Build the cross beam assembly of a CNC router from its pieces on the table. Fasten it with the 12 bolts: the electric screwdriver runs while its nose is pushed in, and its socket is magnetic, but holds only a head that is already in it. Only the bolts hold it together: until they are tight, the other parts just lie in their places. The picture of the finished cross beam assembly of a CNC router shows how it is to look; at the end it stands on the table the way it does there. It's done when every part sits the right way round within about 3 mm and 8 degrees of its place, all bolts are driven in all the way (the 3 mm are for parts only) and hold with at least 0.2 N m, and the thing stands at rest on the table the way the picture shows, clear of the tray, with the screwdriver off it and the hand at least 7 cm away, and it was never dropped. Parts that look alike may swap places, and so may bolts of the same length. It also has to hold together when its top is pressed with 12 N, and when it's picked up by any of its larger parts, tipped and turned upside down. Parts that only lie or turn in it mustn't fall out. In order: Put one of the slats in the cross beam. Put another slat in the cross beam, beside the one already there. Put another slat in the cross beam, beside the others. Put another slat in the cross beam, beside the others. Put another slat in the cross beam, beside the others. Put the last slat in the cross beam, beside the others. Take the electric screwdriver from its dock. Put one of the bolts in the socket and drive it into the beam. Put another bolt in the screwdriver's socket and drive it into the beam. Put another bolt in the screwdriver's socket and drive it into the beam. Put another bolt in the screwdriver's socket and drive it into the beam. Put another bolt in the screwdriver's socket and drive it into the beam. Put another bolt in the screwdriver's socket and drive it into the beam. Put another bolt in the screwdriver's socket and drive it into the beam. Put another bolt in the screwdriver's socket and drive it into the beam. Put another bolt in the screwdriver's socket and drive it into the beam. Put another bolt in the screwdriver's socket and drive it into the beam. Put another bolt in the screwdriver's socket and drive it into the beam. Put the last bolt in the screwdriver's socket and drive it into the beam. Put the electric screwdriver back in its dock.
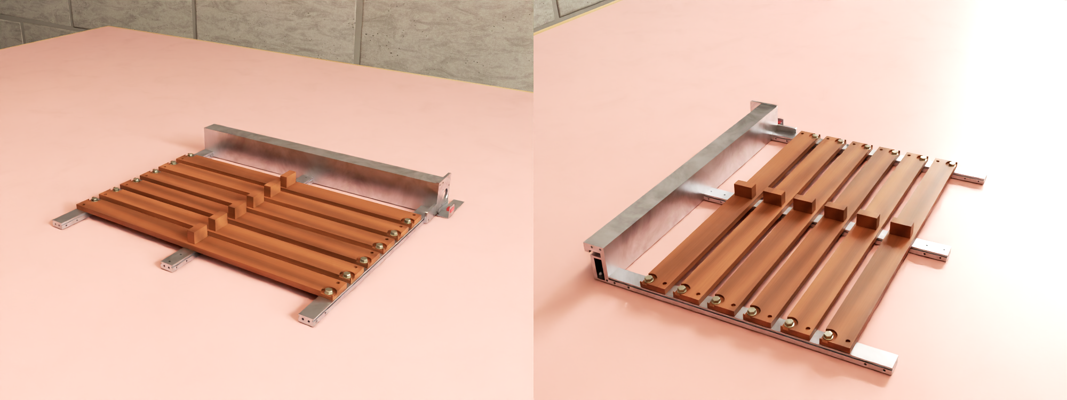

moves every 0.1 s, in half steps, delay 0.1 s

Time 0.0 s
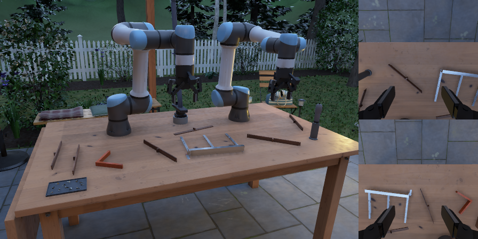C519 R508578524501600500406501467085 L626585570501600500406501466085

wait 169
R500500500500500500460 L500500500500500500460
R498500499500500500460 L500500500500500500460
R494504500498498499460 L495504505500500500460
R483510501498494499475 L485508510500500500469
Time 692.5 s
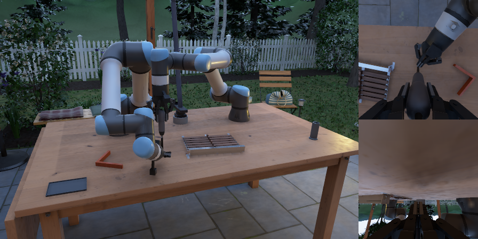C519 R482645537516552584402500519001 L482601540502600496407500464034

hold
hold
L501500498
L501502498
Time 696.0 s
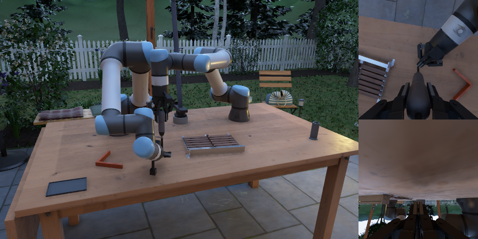C519 R482645537516552584402500519001 L482602540502600496412500452034

L500500500500544500500
L501500498500538500500
L501500498500510500500
L500500500500482500500
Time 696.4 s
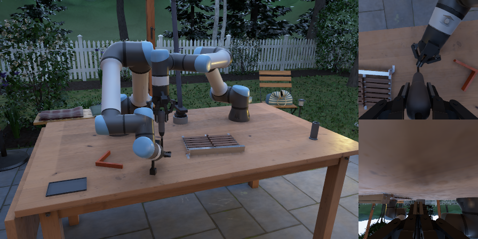C519 R482645537516552584402500519001 L482602540501600496403500476034

L500500500500474500500
L500500500501478498500
L500500500500492500500
L499500502500502500500
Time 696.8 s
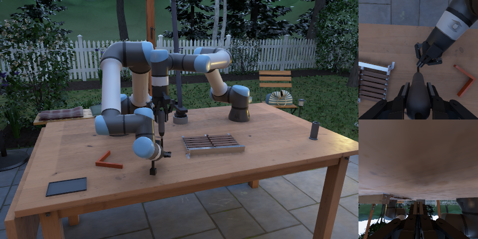C519 R482645537516552584402500519001 L482602540502600497408501461034

L500500500500504500500
L500500500
hold
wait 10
R500500500500500500514
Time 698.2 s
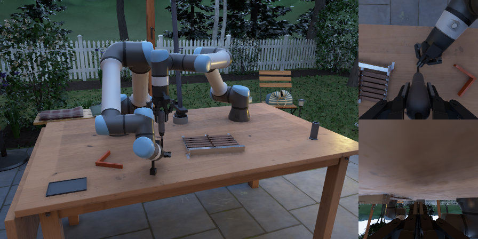C519 R482645537516552584402500519001 L482602540502600496407500463034

R500500500500500500505
hold
hold
hold
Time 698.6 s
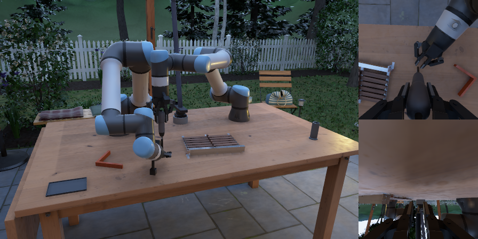C519 R482645537516552584402500519020 L482602540502600496407501463034

hold
hold
hold
hold
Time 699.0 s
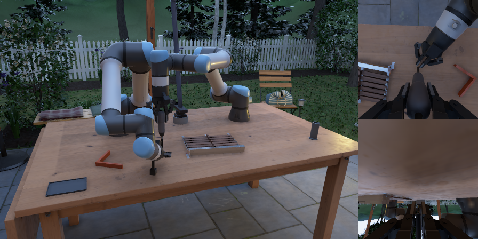C519 R482645537516552584402500519011 L482602540502600496407501463034

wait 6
L502492501
L502486501
R498500493 L509478507500502500500
R498498487 L517476513
R496490478 L534476526500504500500
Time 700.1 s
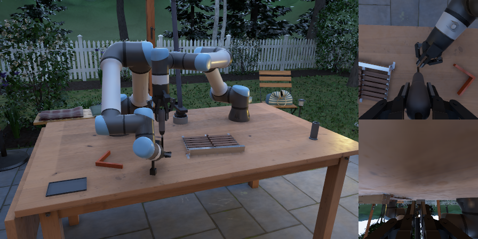C519 R482645536516552584402500519011 L483600540502600497407501464034

R494478471 L551484542500506500500
R494460463 L567492557500508500500
R495442461 L577500566500508500500
R495422459 L584502570500510500500
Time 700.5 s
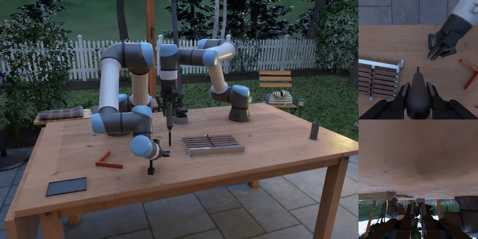C519 R481640530516552584402500519011 L493597549502600496405500468034

R496410457 L586502570501510498500
R495412459 L585502568502510499500
R493422465 L585500566502510499500
R495444476 L585498568501508498500
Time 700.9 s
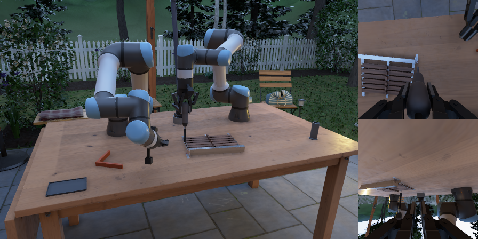C519 R479622521516553583402500519011 L512598564501600496403500475034

R496462484 L585500572501508498500
R498480493 L585502572502510499500
R499490498 L588504569502510499500
L587502567501510498500
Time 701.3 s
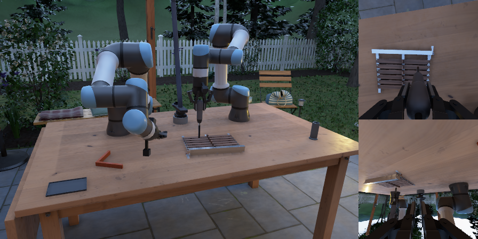C519 R479613517516552584402500519011 L531599579501600496402500482034

L585504568501510498500
L584504570502508499500
L586504568502508499500
L583502567501510498500
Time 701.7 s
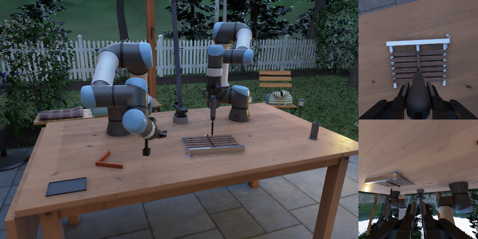C519 R478613517516552584402500519011 L549600594500600496401500489034

L582502569501510498500
L577504566501508498500
L571508558502508499500
L558514546502506499500
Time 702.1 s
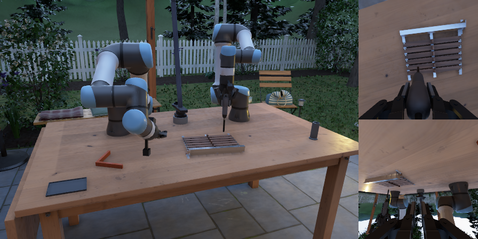C519 R478613517516552584402500519011 L567602609500600496400500496034

L541518532501504498500
L522516517
L509512507501502498500
L502508501
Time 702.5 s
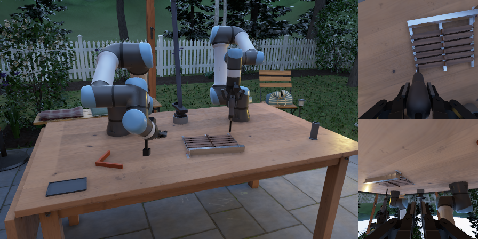C519 R478613517516552584402500519011 L576606617500600496400500499034

hold
hold
hold
L500498500
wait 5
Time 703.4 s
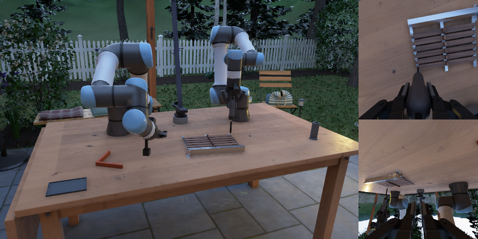C519 R478613517516552584402500519011 L576607617501600496400501500034

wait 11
L500502500
L502506501
L502508499
L502508499
L502506499
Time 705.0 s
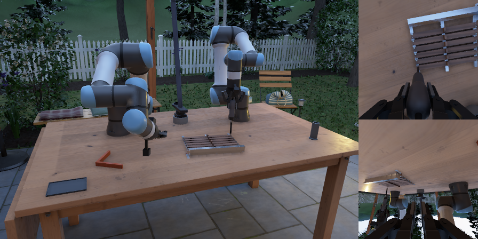C519 R478613517516552584402500519011 L577608617501600496400501500034

hold
L500502500
hold
L500502500
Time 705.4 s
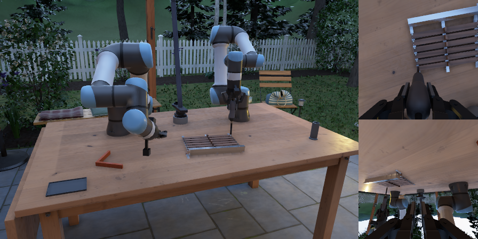C519 R479613517516552584402500519011 L577610617501600496400501500034

L500502500
hold
L502500501
L502500501
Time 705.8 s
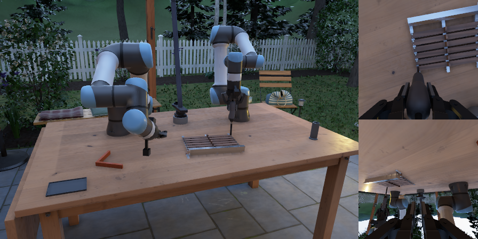C519 R478613517516552584402500519011 L577610617501600496400501500034

hold
L500500500
L500502500
hold
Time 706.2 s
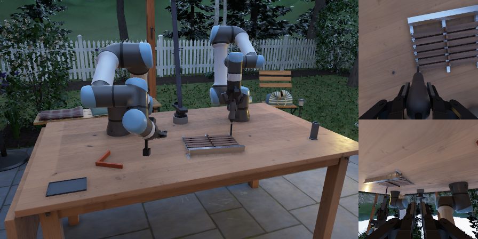C519 R478613517516552584402500519011 L577611617501600496400501500034

L500502500
L500498500
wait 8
L499500502
hold
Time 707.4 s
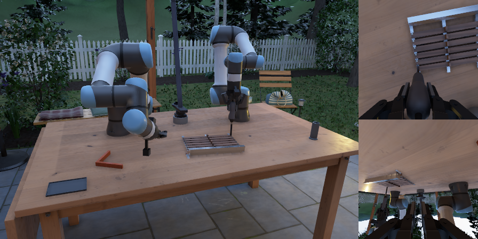C519 R478613517516552584402500519011 L577611617501600496400501500034

L498500501
L496500499
L497500497
L499500496
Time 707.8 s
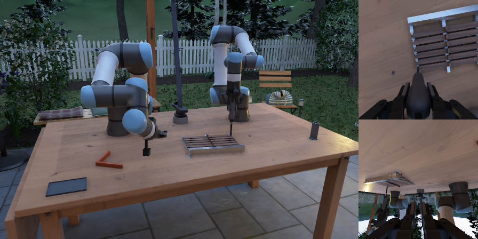C519 R478613517516552584402500519011 L577611617501600496400501500034

L501500496
L502500499
L504500501
L503500503
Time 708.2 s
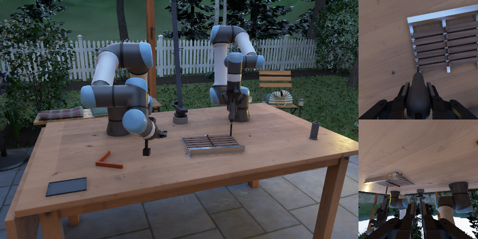C519 R479613517516552584402500519011 L577611617501600497400501500034

L501500502
L499502502
L498502499
hold
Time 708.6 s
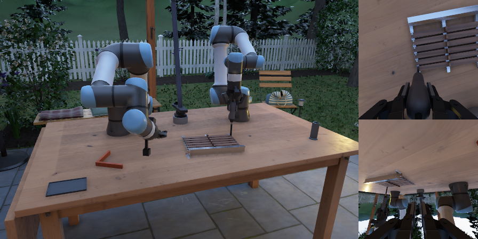C519 R478613517516552584402500519011 L577611617500600496400500500034

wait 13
L500500500
hold
hold
hold
hold
hold
hold
hold
hold
hold
hold
hold
hold
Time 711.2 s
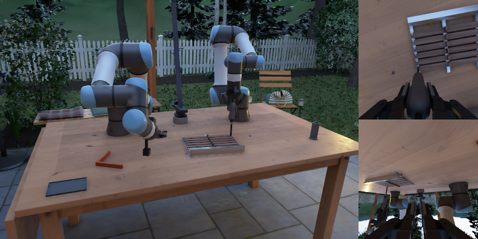C519 R478613517516552584402500519011 L577611617501600496400501500034

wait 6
L500502500
L500504500
L500506500
L500508500
L500508500
L500508500
L500508500
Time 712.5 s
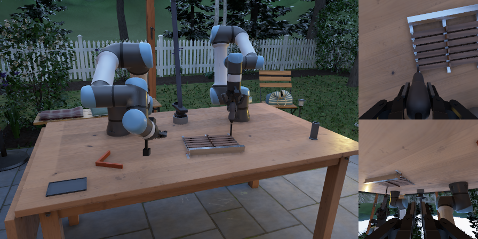C519 R478613517516552584402500519011 L577612617501600496400501500034

L500508500
L500508500
hold
L500508500
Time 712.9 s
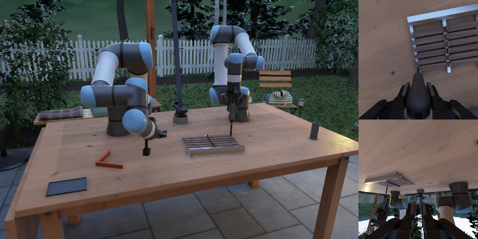C519 R478613517516552584402500519011 L577612617501600497400501500034

hold
L500508500
hold
L499510502
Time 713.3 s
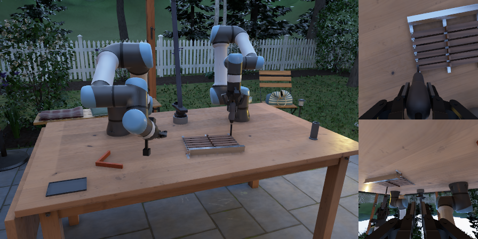C519 R478613517516552584402500519011 L577612617501600497400501500034

hold
hold
hold
L500510500
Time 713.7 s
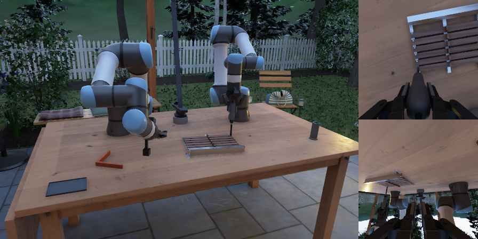C519 R478613517516552584402500519011 L577612617501600496400501500034

hold
hold
L499510502
hold
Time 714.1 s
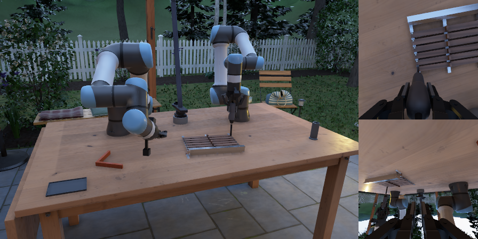C519 R478613517516552584402500519011 L577613617501600497400501500034

L500510500
L500510500
hold
hold
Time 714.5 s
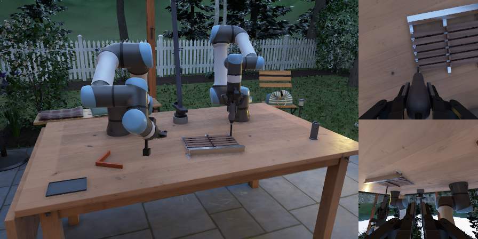C519 R478613517516552584402500519011 L577613617501600497400501500034

hold
hold
hold
hold
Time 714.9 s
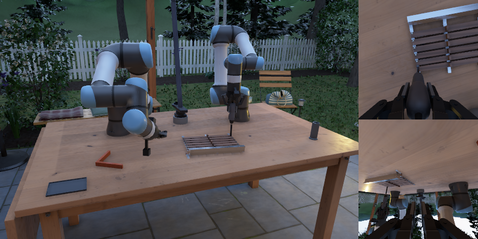C519 R478613517516552584402500519011 L577613617501600497400501500034

hold
hold
hold
hold
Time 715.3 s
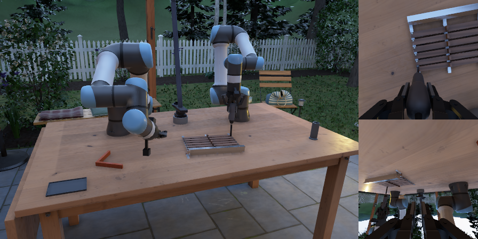C519 R478613517516552584402500519011 L577613617501600497400501500034

hold
hold
hold
hold
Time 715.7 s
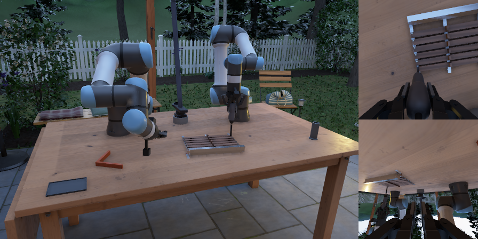C519 R478613517516552584402500519011 L577613617501600497400501499034

hold
hold
hold
L499500502
L498494501500500500500
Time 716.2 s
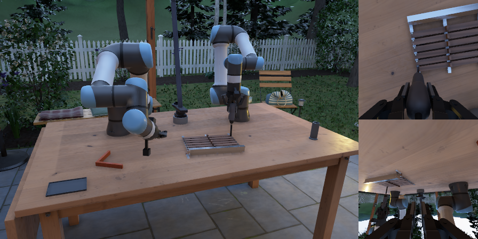C519 R478613517516552584402500519011 L577613617501600497400501500034

L494498500499500496500
L487500501500500492500
L481500501500500485500
L475502499501500482500
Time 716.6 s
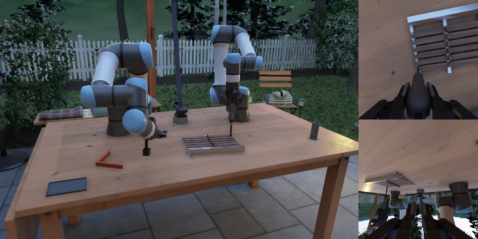C519 R478613517516552584402500519011 L576612617504600497400504500034

L471502498500500479500
L471504498500500479500
L469506499500500479500
L470506502500502479500
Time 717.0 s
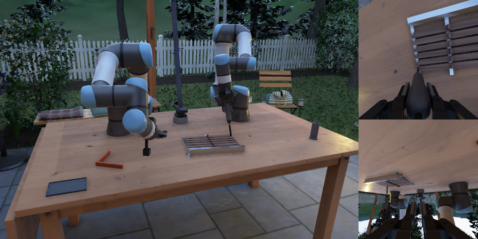C519 R479613517516552584402500519011 L570613617519598497402519499034

L475506501499502481500
L479502500500500485500
L485498500501500490500
L489494501500500494500
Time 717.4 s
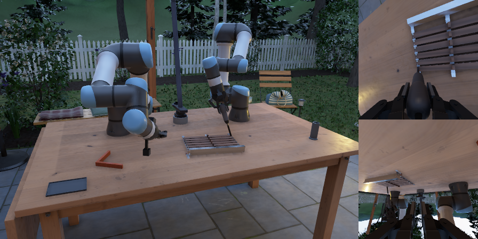C519 R478613517516552584402500519011 L564614617533594496406533500034

L494490500
L498488499499500498500
hold
L500498500
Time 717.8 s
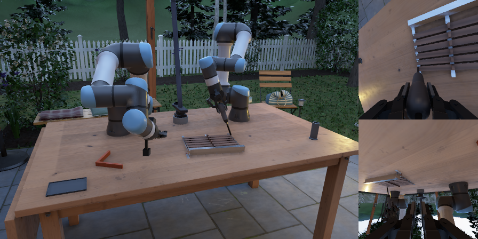C519 R478613517516552584402500519011 L563613617536593496407536500034

hold
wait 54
L500494500
L500488500
L504482499
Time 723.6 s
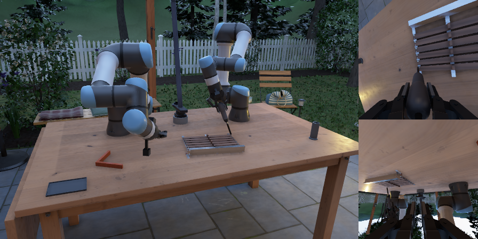C519 R478613517516552584402500519011 L563612617536593496407536500034

L513476499
L525470499501500502500
L544466500
L565466500501498504500
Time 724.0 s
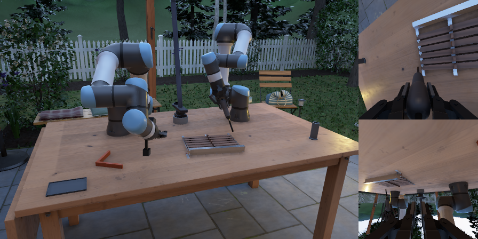C519 R478613517516552584402500519011 L567607617535594496406535500034

L585472501500498506500
L596476500500498506500
L600476500498498506500
L602476500499498504500
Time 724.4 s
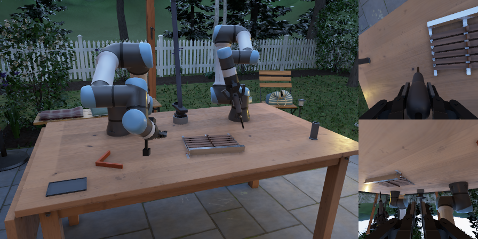C519 R478613517516552584402500519011 L585601617530595497404530499034

L604474501501498504500
L606474501500498506500
L606476499500498506500
L607478497500498506500
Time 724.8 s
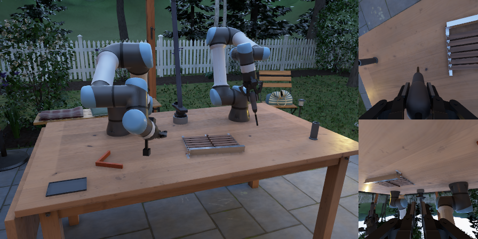C519 R479613517516552584402500519011 L608596617524597497403524497034

L603480496500498506500
L601480496500498506500
L603482496501498504500
L604484499500498506500
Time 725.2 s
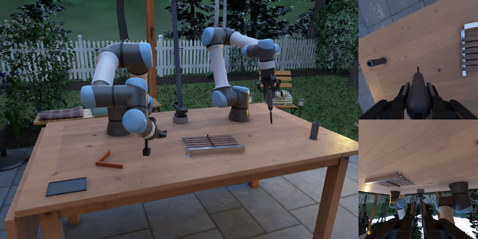C519 R479613517516552584402500519011 L630592616518598498402518496034

L606482499498498506500
L606480501498498506500
L605482503500498506500
L605482503500498506500
